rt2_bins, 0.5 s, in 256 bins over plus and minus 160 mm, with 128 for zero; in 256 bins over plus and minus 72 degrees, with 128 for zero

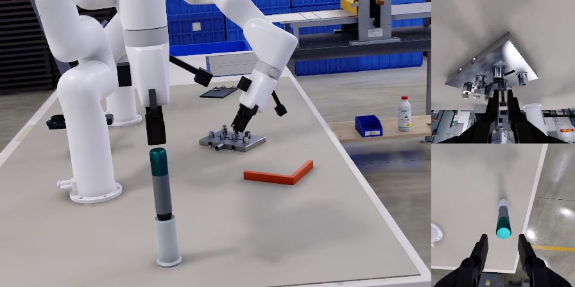R 252 -718 265, 0 0 -100, 9 -100 0, 50. L 437 -33 69, -53 -15 -83, 24 -97 3, 13. Camera 347 -1870 588, 1 95 -30, 100 -3 -7

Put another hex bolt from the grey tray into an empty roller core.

0 128 128 128 128 128 128 113 128 128 128 128 128 128 254
